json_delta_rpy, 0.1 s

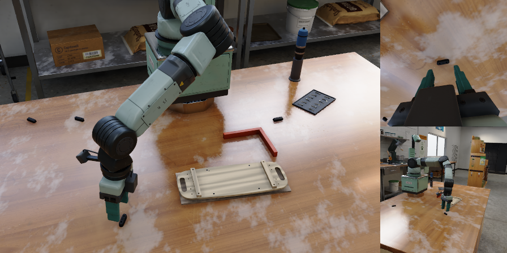R 502 -335 812, -4 -7 -100, 87 -49 0, 50. Camera 1178 -361 1541, -77 24 -59, 30 95 0

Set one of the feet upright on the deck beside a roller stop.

{"arm": {"position": {"x": -0.5, "y": -0.1, "z": -2.0}, "rotation": {"roll": 0.9, "pitch": -0.4, "yaw": 0.0}}}
